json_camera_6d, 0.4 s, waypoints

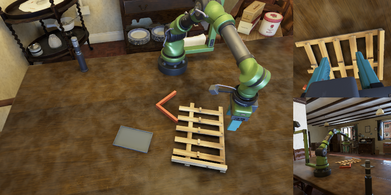R 297 79 703, 6 61 79, -20 78 -59, 52. Camera 1508, -4 -67 -74
{"arm": {"position": [0.297, 0.079, 0.703], "rotation": [0.978, 0.124, -0.167, -0.200, 0.780, -0.593], "gripper": 0.052}}

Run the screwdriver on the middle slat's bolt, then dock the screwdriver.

{"arm": {"position": [0.265, 0.018, 0.665], "rotation": [0.978, 0.131, -0.163, -0.203, 0.782, -0.590], "gripper": 0.052}}
